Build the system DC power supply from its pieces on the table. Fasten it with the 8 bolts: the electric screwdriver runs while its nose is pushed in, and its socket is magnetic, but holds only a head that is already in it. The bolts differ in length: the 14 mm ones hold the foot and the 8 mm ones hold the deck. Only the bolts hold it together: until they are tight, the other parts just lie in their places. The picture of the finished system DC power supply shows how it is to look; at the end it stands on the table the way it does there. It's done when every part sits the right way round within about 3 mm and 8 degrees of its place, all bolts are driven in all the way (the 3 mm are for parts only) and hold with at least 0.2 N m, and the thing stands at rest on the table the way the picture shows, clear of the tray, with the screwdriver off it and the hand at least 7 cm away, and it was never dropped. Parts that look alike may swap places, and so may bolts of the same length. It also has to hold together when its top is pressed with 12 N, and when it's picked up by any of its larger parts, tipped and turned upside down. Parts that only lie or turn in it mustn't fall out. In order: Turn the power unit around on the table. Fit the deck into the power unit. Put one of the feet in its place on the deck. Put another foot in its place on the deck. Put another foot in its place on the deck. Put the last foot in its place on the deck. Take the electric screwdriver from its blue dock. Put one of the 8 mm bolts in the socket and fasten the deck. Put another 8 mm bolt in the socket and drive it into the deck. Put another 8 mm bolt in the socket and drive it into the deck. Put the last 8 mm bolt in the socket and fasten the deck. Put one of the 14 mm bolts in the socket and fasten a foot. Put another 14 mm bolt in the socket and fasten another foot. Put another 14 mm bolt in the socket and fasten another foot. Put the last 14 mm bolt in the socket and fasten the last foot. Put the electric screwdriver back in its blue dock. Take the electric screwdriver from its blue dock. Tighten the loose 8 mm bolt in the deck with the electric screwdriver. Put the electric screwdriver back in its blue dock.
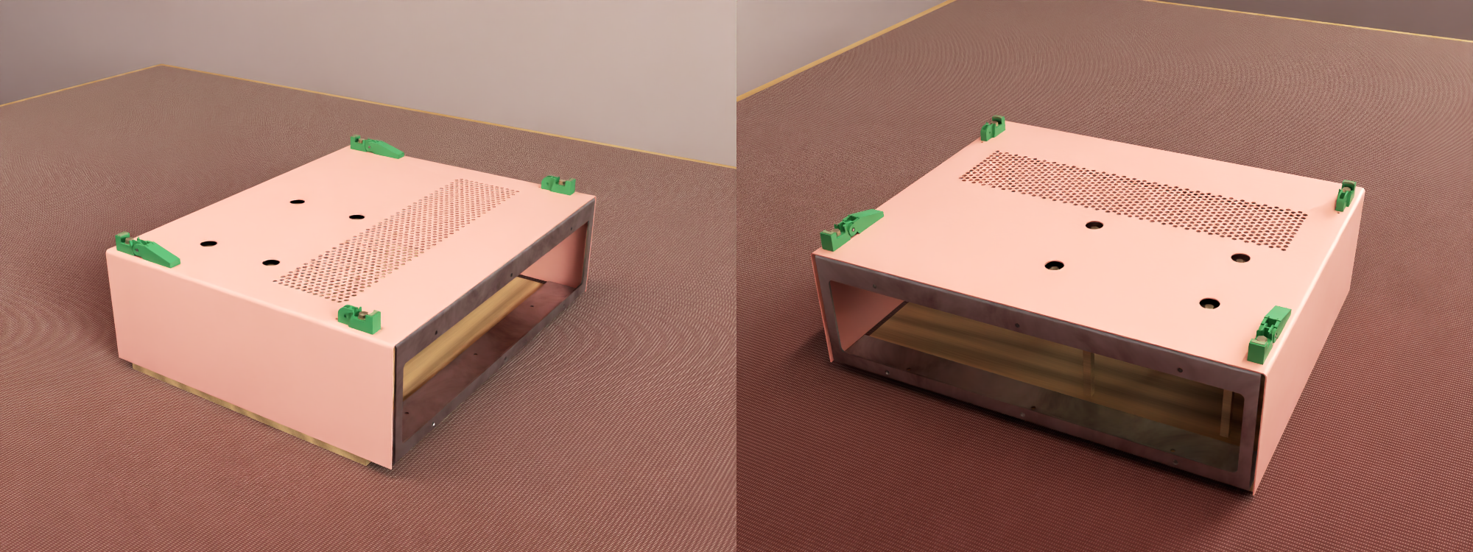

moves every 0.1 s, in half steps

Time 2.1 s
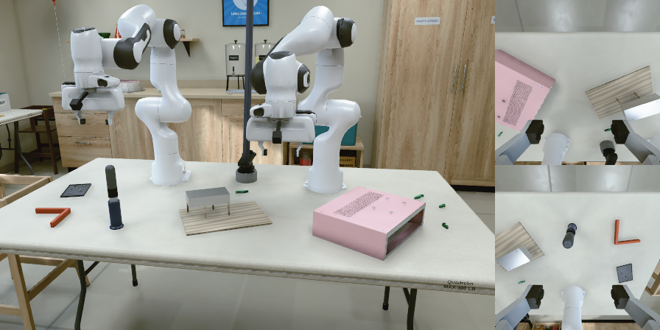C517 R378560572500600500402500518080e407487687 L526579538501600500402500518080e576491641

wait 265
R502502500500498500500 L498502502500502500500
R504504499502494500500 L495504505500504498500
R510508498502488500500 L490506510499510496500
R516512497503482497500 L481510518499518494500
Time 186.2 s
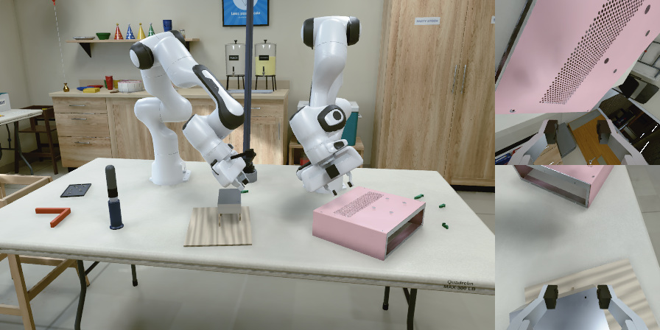C517 R502617573564575483473501404044e420505645 L580613551550582473586448502045e582490643

R599510466498530500496 L569490497516468497497
R598514469498530500500 L569492499518468498500
R598516471496528501500 L569492499518468500500
R599524466496528501500 L570492501517468504500e542508479
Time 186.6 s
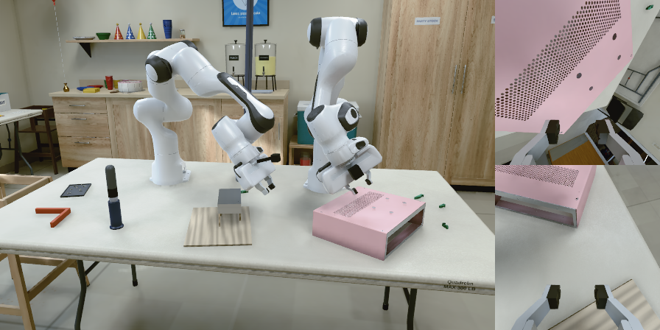C517 R523619567559575470454501411040e435516638 L596611551554584497583447516042e588490640

R599530464498530498500 L568490502518468506500
R598538469496528499500 L568492504518468508500
R590544470494526499500 L566494502518470508503
R575546480493520497500 L566496504519470510500
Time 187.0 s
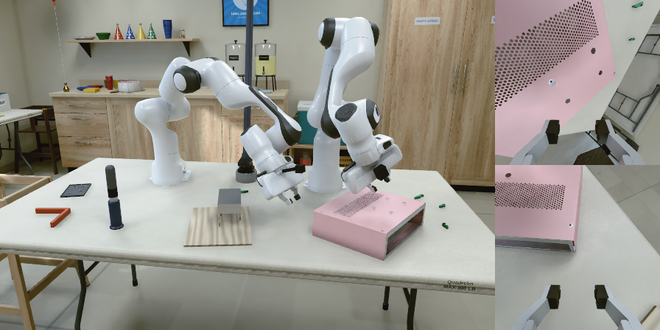C517 R543627560552575459437501423040e460530644 L610609551547586520581449529044e597493635

R552548485493514497500 L565498506519470514496
R526552488 L563496509518472517500
R513554495 L564494511516472517500
R503546493 L559492510514474519500
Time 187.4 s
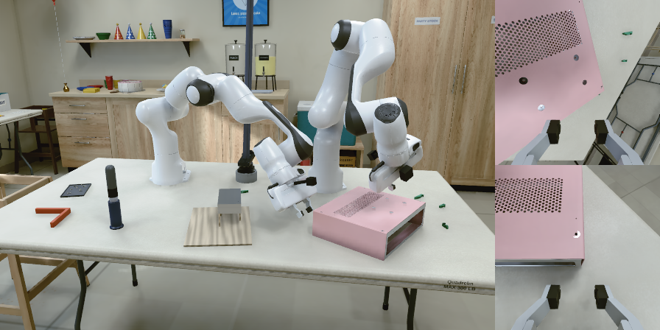C517 R550637558550573454432500427040e467542644 L624608553530587540580454540040e608496632

R501534496 L559494510515474521500
R502516498500500500500 L555494509513474524500
L553492509512476526500
L552490511508476527500
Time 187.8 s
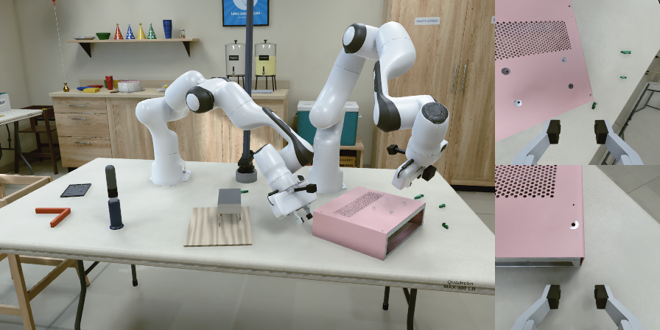C517 R550642557550573454432500427040e467546642 L636607555506585552579464550040e618501630

L550492512508476527500e551526501
L547492510506478529500
L547494508505480532500
L545492509500480531500
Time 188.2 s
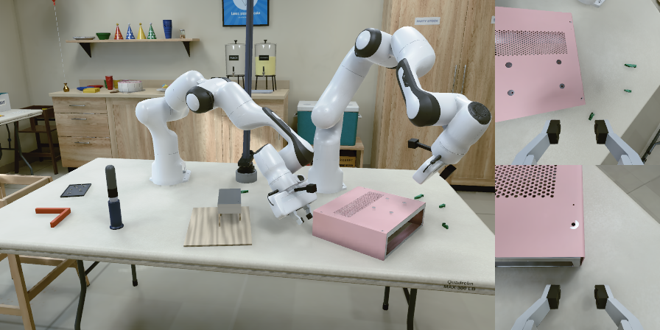C517 R550642557550573454432500427040e467546642 L646605557478581554576479562040e628506631

L543494511498482531500
L539492510498484529500
L532494507499486525500
L522496506499490516500
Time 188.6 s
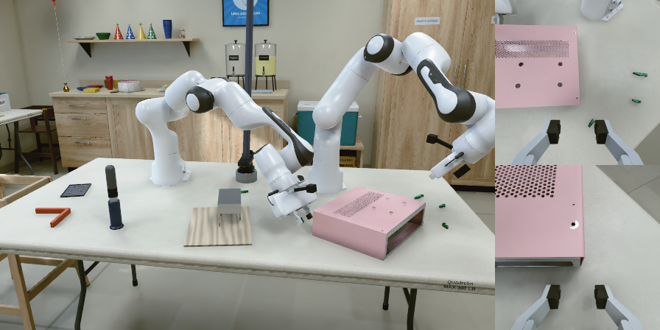C517 R550642557550573454432500427040e467546642 L655603560455575548570496571040e636512632

L511498506498494511500
L504500501
hold
L500500500
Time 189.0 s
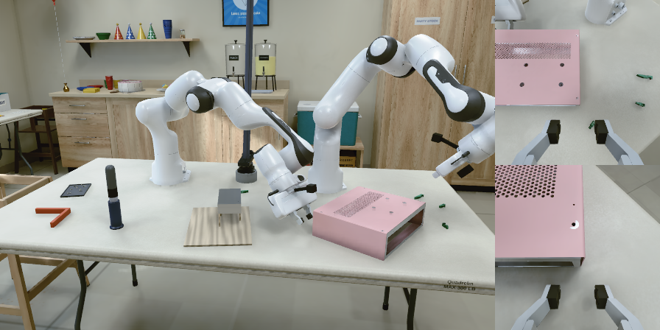C517 R550642557550573454432500427040e467546642 L656603560450573546568500573040e638513633

hold
hold
hold
L498504500
L496512501502500502500
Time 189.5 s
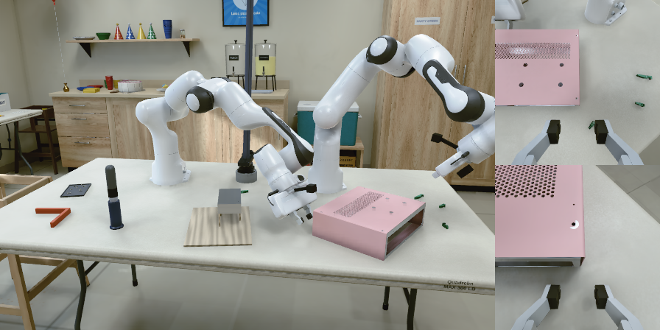C517 R550642557550573454432500427040e467546642 L656603560451573547568499573040e638513633

L494522499503500503500e494504481
L492530500503502505500e483502471
L490534500503502503500e479502468
L493540504503500503500e478502466
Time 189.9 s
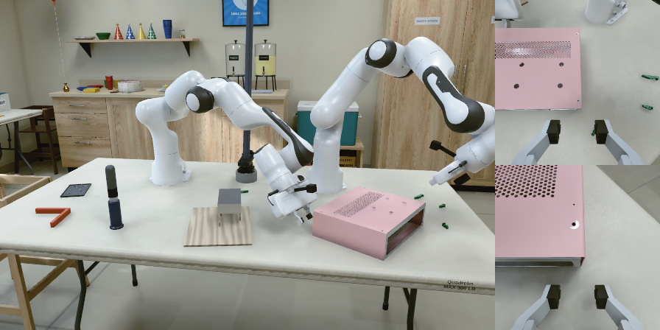C517 R550642557550573454432500427040e467546642 L654610561448570549569500573040e636514628

L495536503502500502500e472500463
L498532502e467500462
L502526500500500498500e466498464
L506518499497500497500e465496469
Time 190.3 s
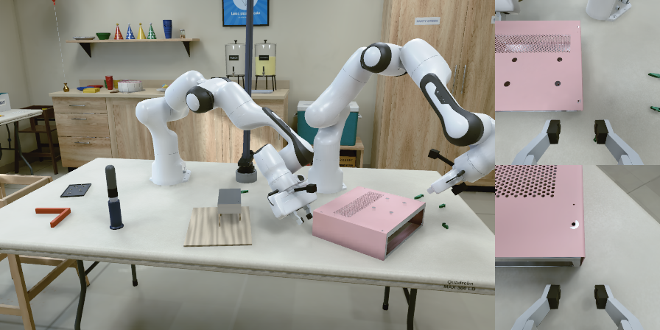C517 R550642557550573454432500427040e467546642 L654616561448569549568500573040e629515620

L508510498497500495500e466494475
L510504498497500495500e471496480
L508502498497500497500e476496485
L505500497497500497500
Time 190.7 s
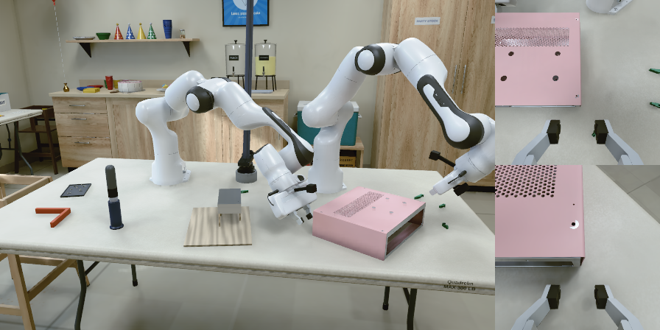C517 R550642557550573454432500427040e467546642 L656618560449572547568500573040e623514615

hold
hold
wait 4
L500502500
L500510502
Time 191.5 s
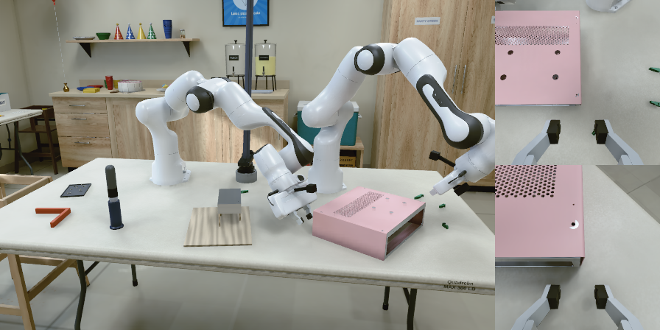C517 R550642557550573454432500427040e467546642 L656618560450573547568500573040e623514615

L500522502
L500544502
L500560500
L498564502
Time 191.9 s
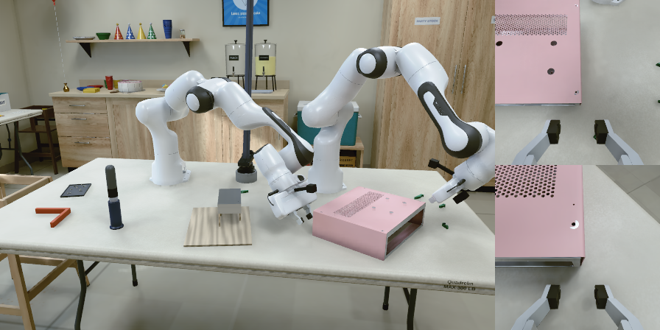C517 R550642557550573454432500427040e467546642 L656624560450573547568500573040e625517612

L497560503500500498500e504524481
L495554505
L495546503
L498534502
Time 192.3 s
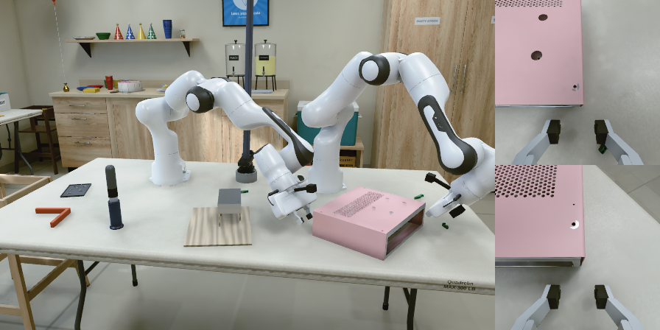C517 R550642557550573454432500427040e467546642 L655637561450573547568499573040e626522609

L498524500
hold
L500502500
hold
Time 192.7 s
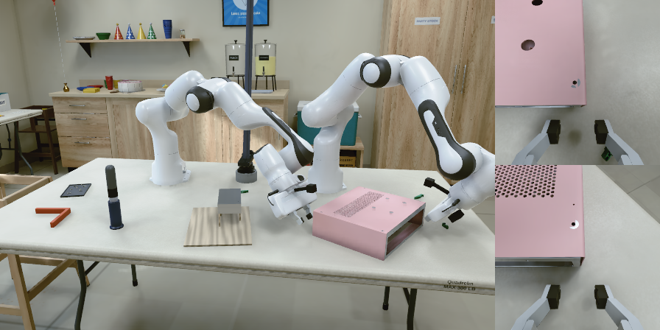C517 R550642557550573454432500427040e467546642 L655641561451573547568499573040e627524608

hold
L500500500
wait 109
R503502497 L497500503
R510502490 L491500508
R517500484 L488500513498500500500
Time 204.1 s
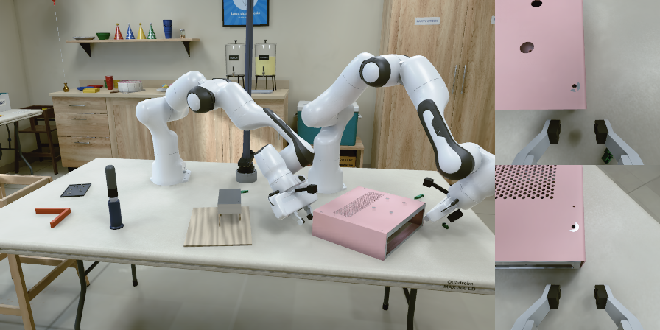C517 R551642557550573454432500427040e469547643 L655641562450573547568499573040e626523608

R521496481 L485502516
R521496481 L485502516
R521498481 L485500514
R515500486 L488498511
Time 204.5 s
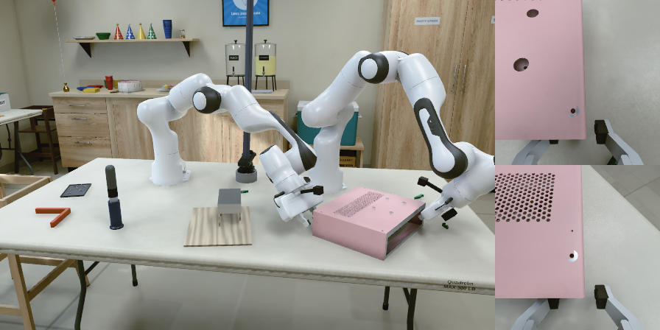C517 R556642552550574454432501427040e473552647 L651641565450573546568500573040e625520610

R512498491 L491500508
R507498494 L495502503
R504500499
hold
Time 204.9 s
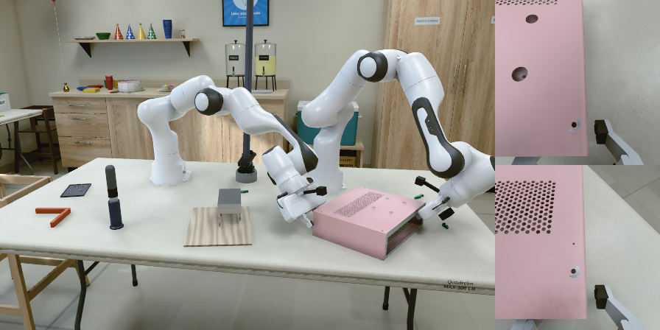C517 R557642551550573454432500427040e474554648 L650642566450573546568500573040e624519610

R500500500500500500460 L502498500500500500460
hold
R500500500 L500500500
hold
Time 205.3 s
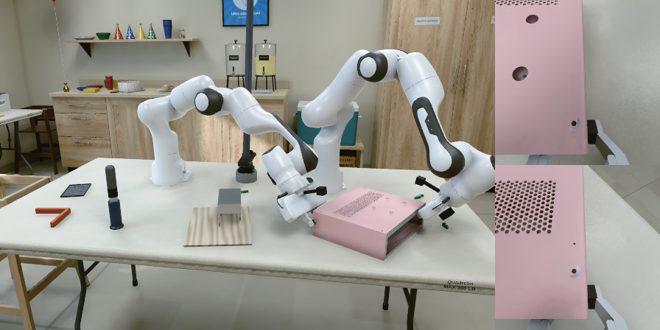C517 R557642551550573454432500427019e474554648 L650642566450573546568500573020e624519610

hold
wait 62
R502496502 L498498498
R504492501 L496494499
R506484501 L493486497
